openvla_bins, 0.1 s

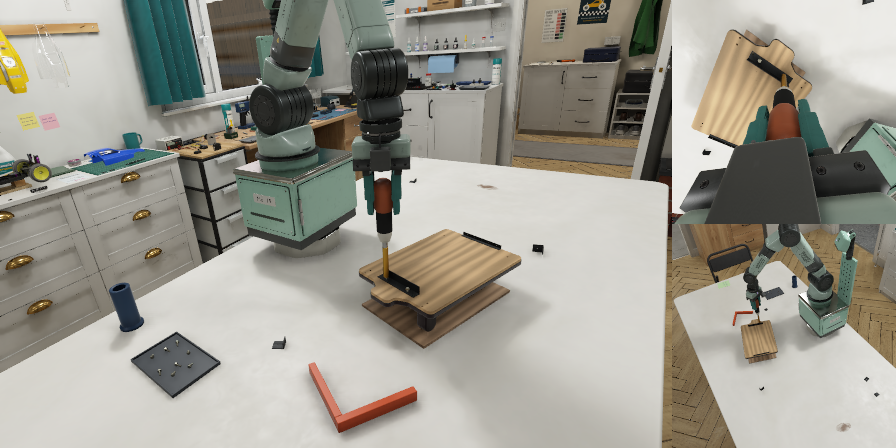R 85 -32 729, 8 91 41, -98 1 18, 34. Camera 517, -8 -91 -41

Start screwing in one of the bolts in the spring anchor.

128 128 128 128 126 127 1
